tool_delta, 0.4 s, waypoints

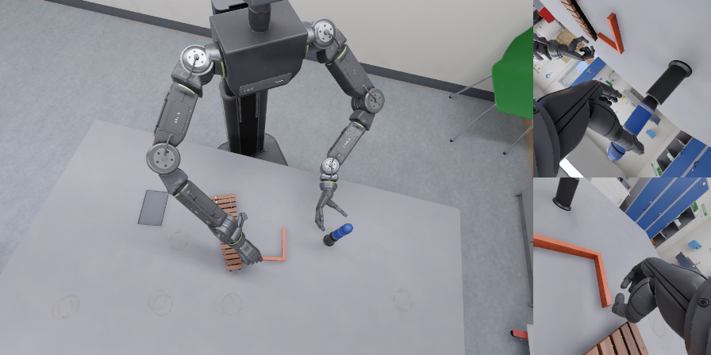R 6 1079 150, 11 99 -9, 74 -14 -66, 3, tips 14 28 90, 15 51 91, 5 37 62, -8 34 55, -17 33 50. L 296 990 260, 52 10 -85, 84 -26 48, 81, tips 12 9 104, 17 -88 104, 3 -88 106, -11 -88 102, -23 -84 88. Base. Camera 1137, 5 92 40, 100 -5 0

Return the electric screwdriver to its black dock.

R500502488500500500501t500500500i499500500m500500500r500500500l500500500 L500500500t500500500i500500500m500500500r500500500l499497498 B500500500
